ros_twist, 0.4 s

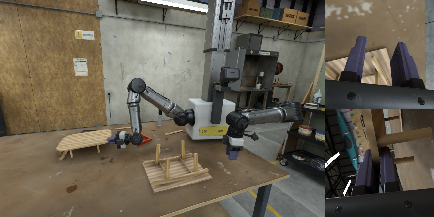R 160 -706 84, -12 -99 -7, 1 7 -100, 7. L 445 -76 124, -1 0 -100, 96 -26 -1, 36. Base. Camera 1058 -502 519, -96 13 -25, 13 99 3

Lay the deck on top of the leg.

right_twist: {linear: {x: 0.001, y: -0.002, z: 0.017}, angular: {x: 0.00, y: 0.00, z: 0.00}}
right_gripper: {position: 0.000}
left_twist: {linear: {x: 0.000, y: 0.000, z: 0.000}, angular: {x: 0.00, y: 0.00, z: 0.00}}
left_gripper: {position: 0.036}
cmd_vel: {linear: {x: 0.000, y: 0.000}, angular: {z: 0.000}}
